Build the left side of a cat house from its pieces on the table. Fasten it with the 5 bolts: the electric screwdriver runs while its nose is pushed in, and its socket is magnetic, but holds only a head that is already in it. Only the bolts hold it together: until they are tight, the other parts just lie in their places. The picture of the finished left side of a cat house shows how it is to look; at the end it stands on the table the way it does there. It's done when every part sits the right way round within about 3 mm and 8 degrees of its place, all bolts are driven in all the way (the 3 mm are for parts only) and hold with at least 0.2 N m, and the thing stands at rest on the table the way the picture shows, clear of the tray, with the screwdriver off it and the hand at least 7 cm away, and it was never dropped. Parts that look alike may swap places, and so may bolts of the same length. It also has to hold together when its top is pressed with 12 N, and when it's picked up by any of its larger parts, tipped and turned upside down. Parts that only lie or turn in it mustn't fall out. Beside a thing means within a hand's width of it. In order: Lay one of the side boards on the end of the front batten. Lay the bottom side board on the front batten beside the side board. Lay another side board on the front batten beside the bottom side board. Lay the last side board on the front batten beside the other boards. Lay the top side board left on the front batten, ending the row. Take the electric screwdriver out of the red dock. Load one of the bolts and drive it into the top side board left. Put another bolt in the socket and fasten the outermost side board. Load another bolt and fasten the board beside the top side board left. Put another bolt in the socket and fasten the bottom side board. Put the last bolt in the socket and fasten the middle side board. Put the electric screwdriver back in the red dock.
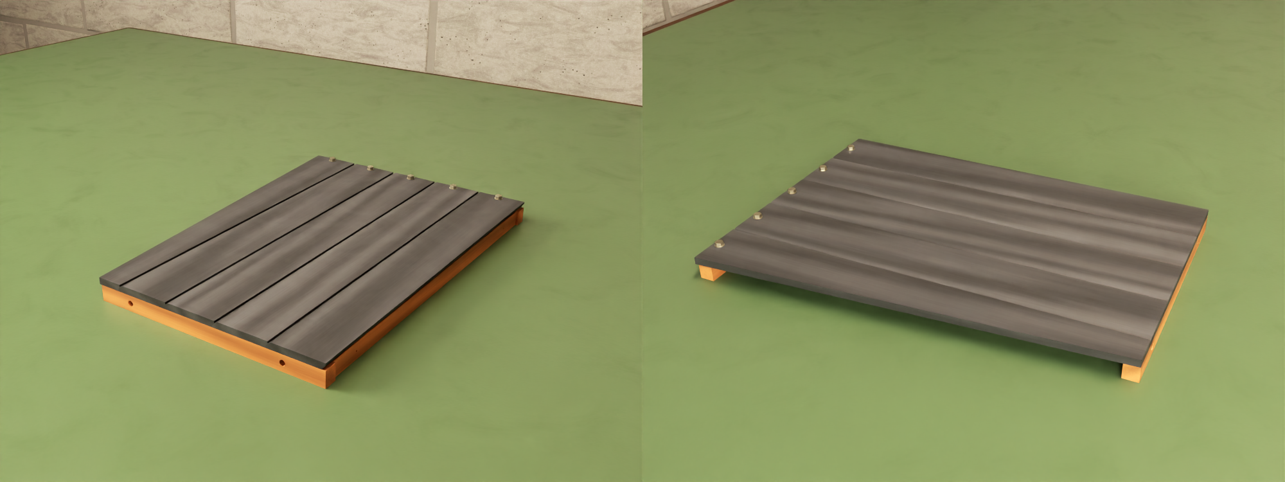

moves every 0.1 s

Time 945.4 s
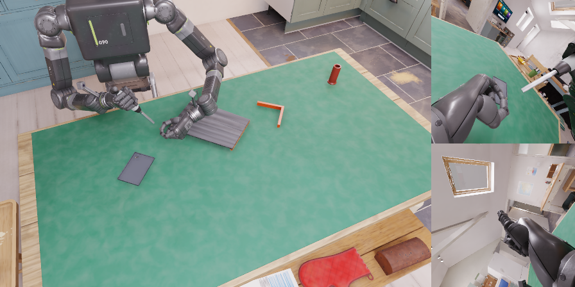C550 R430679465579445528525488404000t565595580i522540571m505539571r489535568l472543572e330742519 L442741465405530508505488599000t519459606i519447607m506455562r490457556l478458551e499725564

hold
hold
hold
hold
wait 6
R499498500499500499500
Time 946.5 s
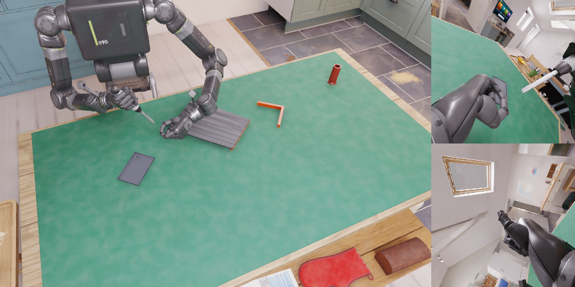C550 R430679465579446528525488404000t565595580i522540571m505539571r489535568l472543572e330742519 L442741465405530508505488599000t519459606i519447607m506455562r490457556l478458551e499725564

hold
R499499500500500500500
hold
hold
hold
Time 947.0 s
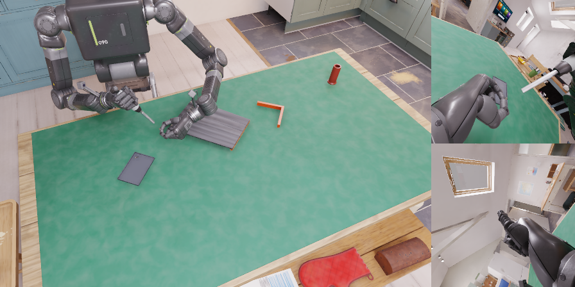C550 R430679465579445528525487404000t565595580i522540571m505539571r489535568l472543572e330742519 L442741465405530508505488599000t519459606i519447607m506455562r490457556l478458551e499725564

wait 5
L498498500499497500500
L498496500496491499500
L497494501492484497500t501487491
L496491502488478496500
L494489503486475496500
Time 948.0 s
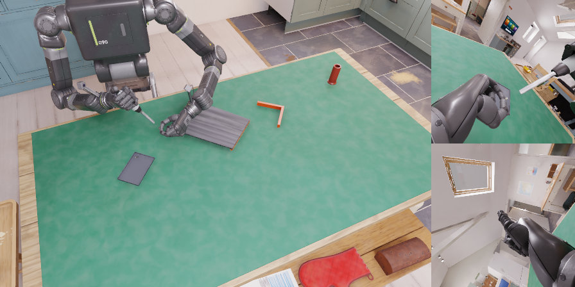C550 R430679465579446528525487404000t565595580i522540571m505539571r489535568l472543572e330742519 L442739464407533486485498599000t519459606i519447607m506455562r490457556l478458551e498725573

L492487503485475497500
L492487502487479498500t501487492i502512493
L494488501492487498500
L500502499502504500500e510494495
L502506498505508501500t501486491i502513492
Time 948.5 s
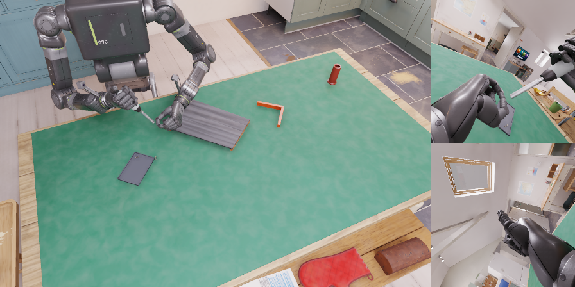C550 R429679466579445528525487404000t565595580i522540571m505538571r489535568l472543572e330742519 L440734465415532458461514591000t519458606i520449607m506455562r490457556l478458551e489731584

hold
hold
Lt501485490
hold
L499500500
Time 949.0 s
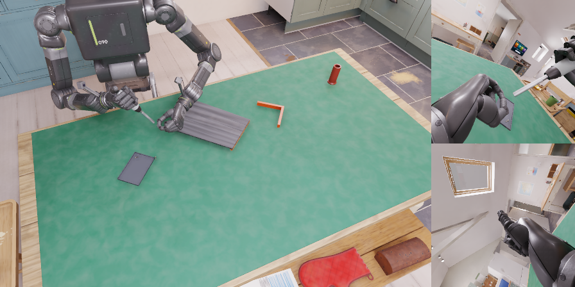C550 R430679466579445528525487404000t565595580i522540571m505538571r489535568l472543572e330742520 L441735464413532463464511593000t519457606i520449607m506455562r490457556l478458551e493728582

Lt501486490
Lt501486491m500500501
hold
hold
Lt501487491i502512492r500500501
Ll500500501
Lm500500501
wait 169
L499499499t501489492i502511493
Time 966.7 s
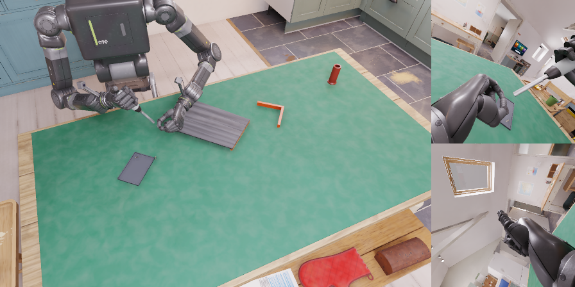C550 R430679466579445528525487404000t565595580i522540571m505538571r489535568l472543572e330742520 L441736464413532463464511593000t519457607i520449608m506455564r490457557l478458552e493728582

L502500495502498498500
L505502491505496495500t501488492
L509505482509492492500t501491494i502508495m500501502r500501501l501501501
L513508474513487488500t500497497i501503498m500500502r501503504l501503503
L515509469516484486500t499505499i499495500m500501505r500502508l501502506
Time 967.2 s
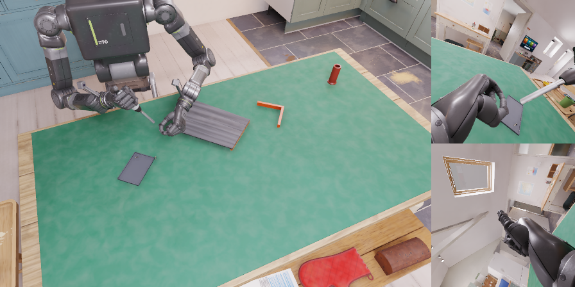C550 R430679466579445528525487404000t565595580i522540571m505538571r489535568l472543572e330742520 L445738458421545459456505590000t519457607i519449608m506456565r490458558l478460553e484735577

L516509467518483485500t499502499i500498500l500501506
L518509466519483484500t499506500i499494501r500500504l500500504
L519510465519482484500t500503501i500497501m500500502r500500502
L520509465518482484500t500504500i499496500m500500502l501500501
L519509466518483484500t500502500m500500502
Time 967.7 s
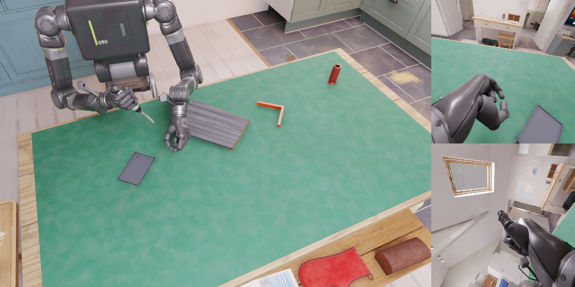C550 R430679465579445528525487404000t565595580i522540571m505538571r489535568l472543572e330742520 L456745441449575458431494572000t518463606i519443608m507456570r490459566l479461559e471740552

L517509465518484484500t500502500i500498500m500500502e491486441
L515511465518484484500t500502500i500498500m500500502e500478440
L514510466517484485500m500500502e507471442
L515508469516484485500t500502500m500500502e507467445
L513505476513488488500i500499500
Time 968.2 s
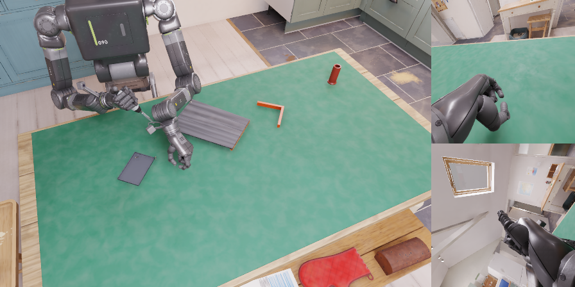C550 R430679465579445528525487404000t565595580i522540571m505538571r489535568l472543572e330742520 L465751425481595474413496549003t518466606i518440608m507456573r490459566l479461559e470729524

L510504483509492492500
L504502491505496496500
hold
hold
hold
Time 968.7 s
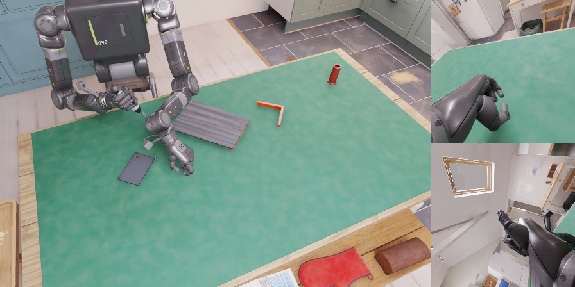C550 R430679465579445528525487404000t565595580i522540571m505538571r489535568l472543572e330742519 L468753420491598482409499542004t518467606i518439608m507456574r490459566l479461559e468723515

hold
hold
B496498499
B486493496
B473487491
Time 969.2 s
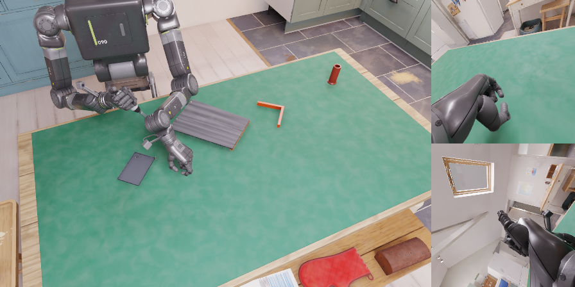C550 R428679467579446527525488404000t565595580i522540571m505538571r489535568l472543572e329742522 L466754422490598482409499542004t518467606i518439608m507456574r490459566l479461559e466723517

B461481487
B451476485
B445473483
B442472482
B443473482
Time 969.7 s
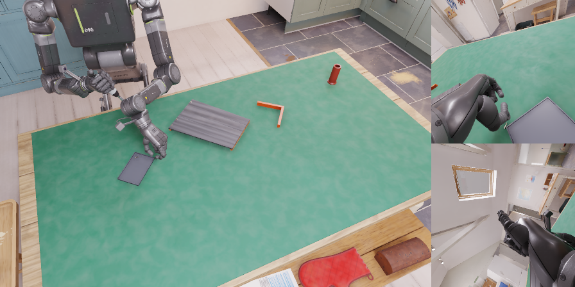C550 R402679489581445523519487403000t565595580i522540571m505538571r489535568l472543572e309742547 L438753442490598482412499548004t518467606i518439608m507456574r490459566l479461559e446724534

B448475484
B455478486
B464483489
B476489492
hold
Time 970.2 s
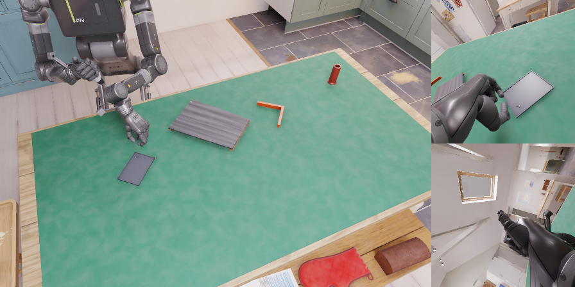C550 R386678506581445520515487402000t565595580i522540571m505538571r489535568l472543572e294742569 L420752457489598482414500551004t518467606i518439608m507456574r490459566l479461559e431723550

hold
hold
hold
hold
hold
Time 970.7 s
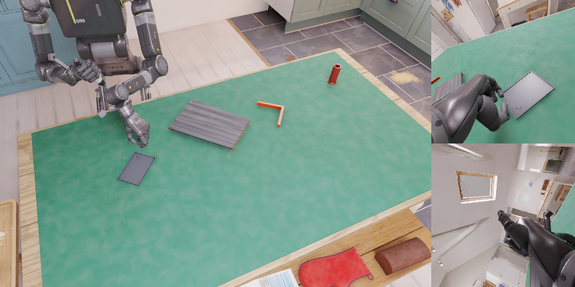C550 R387679504581445519515487402000t565595580i522540571m505538571r489535568l472543572e294742569 L421753455489598483414499551004t518467606i518439608m507456574r490459566l479461559e430723550

hold
hold
hold
hold
hold
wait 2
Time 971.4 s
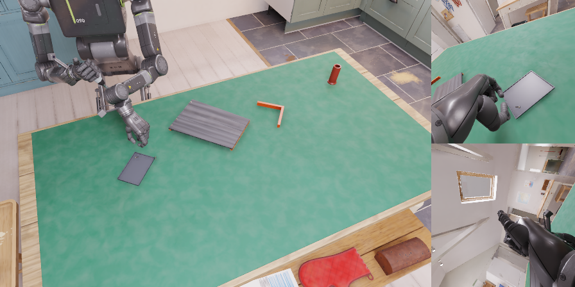C550 R387679504582445519515487402000t565595580i522540571m505538571r489535568l472543572e294742569 L421753456489598483414499551004t518467606i518439608m507456574r490459566l479461559e430723550

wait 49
R499499501 L500500501
R496502497501501499500 L499505502
R490507491502502497500 L498512503
R483513481504505495500 L497519503499500500500
R477519472506507493500 L497523504
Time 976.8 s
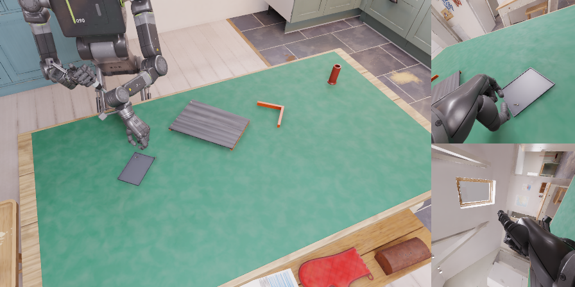C550 R382683498579441513510491401000t565595580i522540571m505538571r489535568l472543572e298744573 L420759456489598482414499551004t518467606i518439608m507456574r490459566l479461559e430725552

R473523465507508492500 L497521503
R472525464507508491500 L498515501
R473526464507508491500e519500504 L499510500
R474528466507507491500e509499497 L500506500
R478523472506506493500e502499493 L500503501
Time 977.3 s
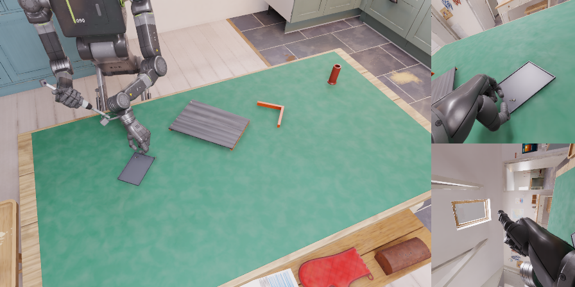C550 R368696480570429496496502400000t565595580i522540571m505538571r489535568l472543572e308744578 L420765456489598482414499551004t518467606i518439608m507456574r490459566l479461559e429727553

R485515481504505495500e500499494
R493506491502503497500
hold
hold
hold
hold
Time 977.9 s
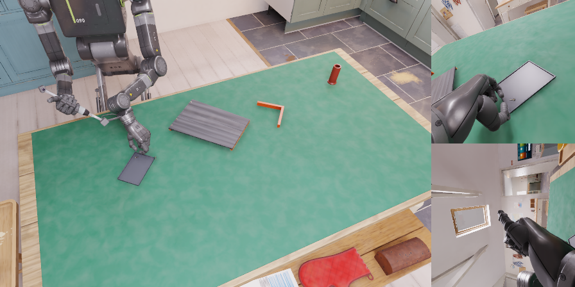C550 R365699476567427491493505400000t565595580i522540571m505538571r489535568l472543572e308744577 L420766457489598482414500551004t518467606i518439608m507456574r490459566l479461559e429727554

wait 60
L499498499
L497498496500499499500
L495499494
L493502493
L494505493499500500500
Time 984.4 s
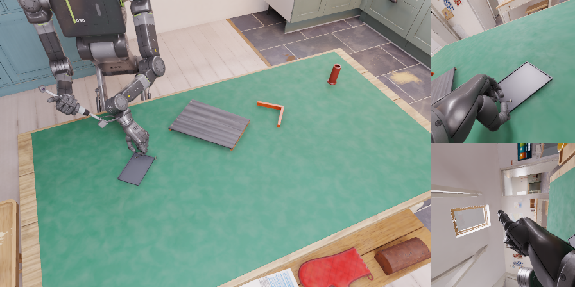C550 R365699476567427491493505400000t565595580i522540571m505538571r489535568l472543572e308744577 L418766454490598482414500550004t518467606i518439608m507456574r490459566l479461559e426725551

L496506495
L498507497
L499506499
L500505500
L500502498
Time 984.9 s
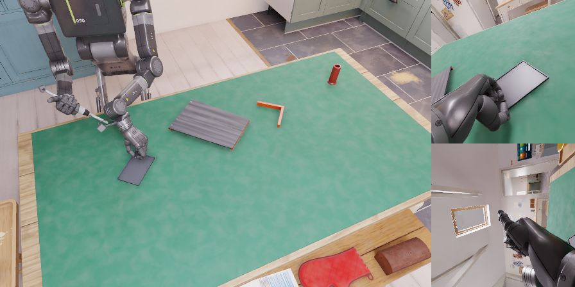C550 R365699476567427491493505400000t565595580i522540571m505538571r489535568l472543572e308744577 L417770452490598481414500551004t518467606i518439608m507456574r490459566l479461559e424725550

L501500497500499500500
L502499496500496500500
L503499497500494500500
L503498497500493500500
L503498498500493500500
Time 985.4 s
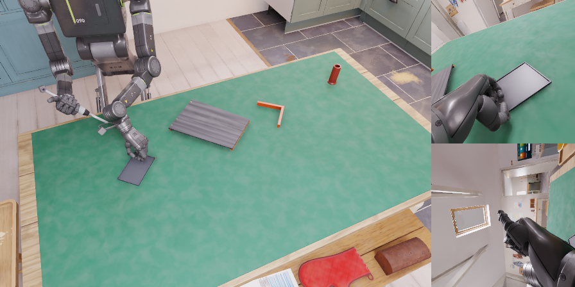C550 R365699476567427491493505400000t565595580i522540571m505538571r489535568l472543572e308744577 L418770450491598481410500545004t518467606i518439608m507456574r490459566l479461559e422723548

L503498498500493500500
L504499499500493500500
L504499499499493500500
L504500500500493500500
L504499500500492500500
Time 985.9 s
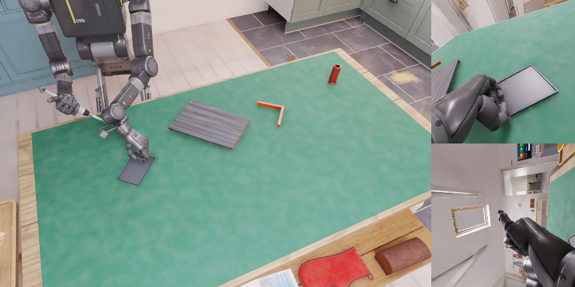C550 R365699476567427491493505400000t565595580i522540571m505538571r489535568l472543572e308744577 L420770449493598480406500533004t518467606i518439608m507456574r490459566l479461559e420721545

L505498501500492500500
L505498502500493499500
L505498503500493499500
L504498503500493500500
L504497502499494500500
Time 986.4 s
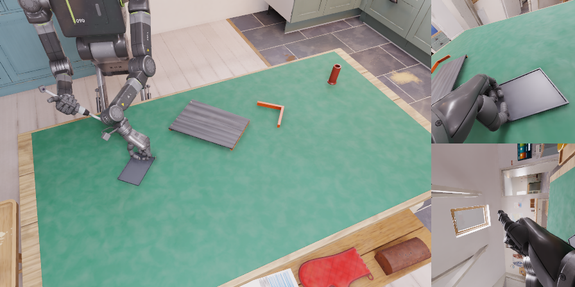C550 R365699476567427491493505400000t565595580i522540571m505538571r489535568l472543572e308744577 L423770450496598479402500521004t518467606i518439608m507456574r490459566l479461559e418719543

L502496501
L501495501498499500500
L499494502496500501500
L499494506495500501500
L497493511494500501500
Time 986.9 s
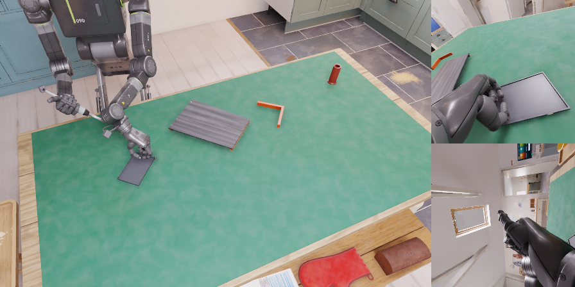C550 R365699476567427491493505400000t565595580i522540571m505538571r489535568l472543572e308744577 L423768451496597474402500518004t518467606i518439608m507456574r490459566l479461559e419721545

L496493514493500501500e511515518
L496494514494500501500
L498495511495500501500
hold
hold
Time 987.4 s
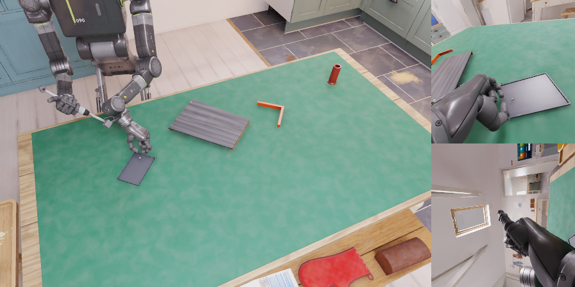C550 R365699476567427491493505400000t565595580i522540571m505538571r489535568l472543572e308744577 L422766456494594466402501518004t518467606i518439608m507456574r490459566l479461559e423726552

hold
L499499501
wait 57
L500499500500499500500
L500500497500495500500
L499501495500491500500
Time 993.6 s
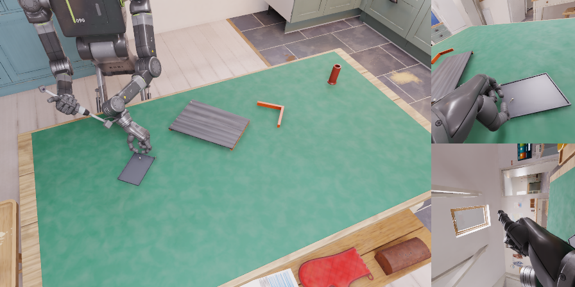C550 R365699476567427491493505400000t565595580i522540571m505538571r489535568l472543572e308744577 L422766455495594466401500515004t518467606i518439608m507456574r490459566l479461559e422726551

L498503493499488500500
L498505494499488500500
L498508495500490500500
L499508497500494500500e495491490
R500498501 L500506499500497500500
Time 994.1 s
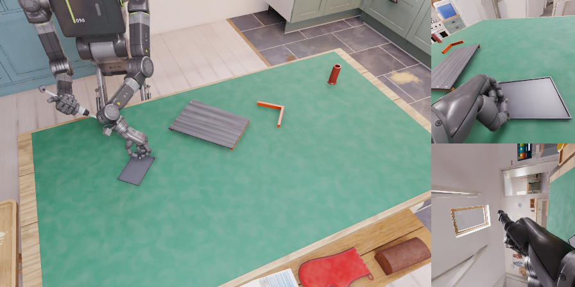C550 R365699476567426491493505400000t565595580i522540571m505538571r489535568l472543572e308744577 L421770452501594465400500498004t518467606i518439608m507456574r490459566l479461559e415720545

L502504502
Le504499499
L500500501
hold
hold
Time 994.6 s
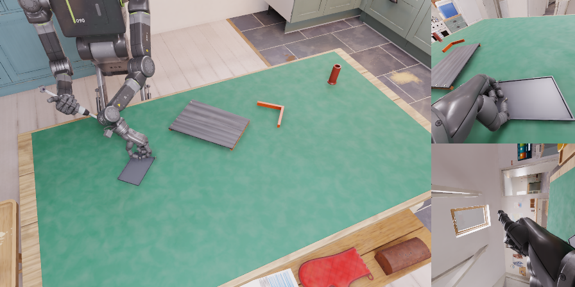C550 R365699476567427491493505400000t565595580i522540571m505538571r489535568l472543572e308744577 L422771452501594465400500497004t518467606i518439608m507456574r490459566l479461559e416720544

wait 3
L500501501t500499500i500501500
L500502500
L500502500t500496498i500504498m500500499r500500499l500500499
Lt501493497i501506497m500500497r500500497l500500497
L500502501t501493497i501507497
Lt500495498m500500497r500500497l501500497
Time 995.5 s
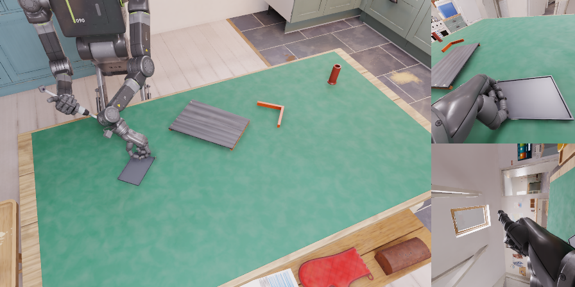C550 R365699476567427491493505400000t565595580i522540571m505538571r489535568l472543572e308744577 L421772452501594465400500497000t519461603i519445605m507456571r490459563l479461557e416720544

L500501501t500497499m500500497r500500497l501499498
Lt500497499i501503499m500500497l501499498
L500501501t500496499m500500497r500500497l500500498
Li501504499m500500497l500500498
Lt500496499i500504499m500500497r500499497l500500498
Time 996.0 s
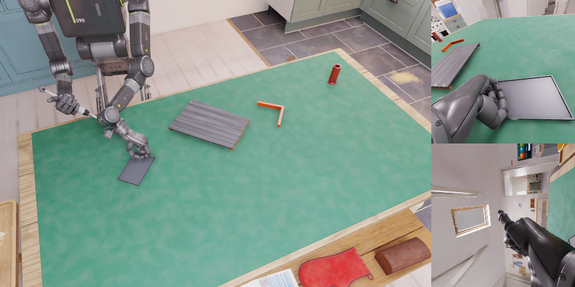C550 R365699476567426491493505400000t565595580i522540571m505538571r489535568l472543572e308744577 L421772452501594465400500497000t519459604i520446605m507456567r490460559l479460554e416720544

Lm500500497l500499498
Lt500495498i500505498r500499498
L500502501m500499498r500499498
Ll500499499
Lr499499499
Li501505498r499499499
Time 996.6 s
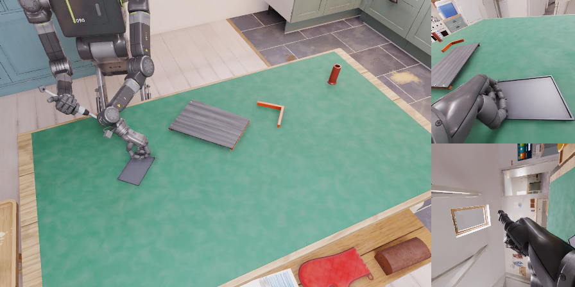C550 R365699476567427491493505400000t565595580i522540571m505538571r489535568l472543572e308744577 L422772452501594465400500497000t518459604i519446606m507455563r490458556l478459551e416719544

hold
hold
hold
hold
L500501501t501490495i502509495
Lt501488493i502511494
